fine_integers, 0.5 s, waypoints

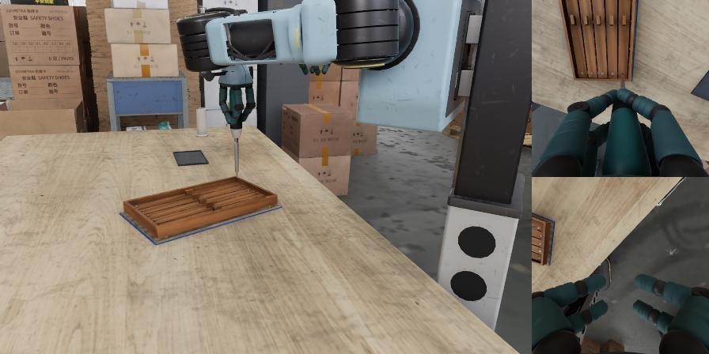R 395 -341 278, 0 0 -100, 1 -100 0, 30, tips 19 -23 109, 19 23 109, -19 23 109, -19 -23 109. L 474 -57 195, -3 -3 -100, 93 -36 -2, 0, tips 22 3 129, 19 -8 132, -19 1 128, -19 10 133. Base. Camera -132 851 411, 47 -82 -32, -86 -50 2
39499,-34089,27756,31397,80,-14,3036,1857,-2318,10914,1857,2337,10935,-1857,2291,10895,-1857,-2330,10899,47377,-5712,19488,25848,17762,-607,0,2180,256,12857,1857,-760,13191,-1857,75,12789,-1857,1014,13317,0,0,0

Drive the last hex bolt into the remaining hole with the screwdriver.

39476,-34078,27771,31405,81,-17,3043,1857,-2349,10901,1857,2344,10925,-1857,2304,10874,-1857,-2338,10890,47755,-5011,17951,25990,17695,-515,0,1881,-631,12370,1857,1217,12189,-1857,1084,12277,-1957,-1195,12210,0,36,-2
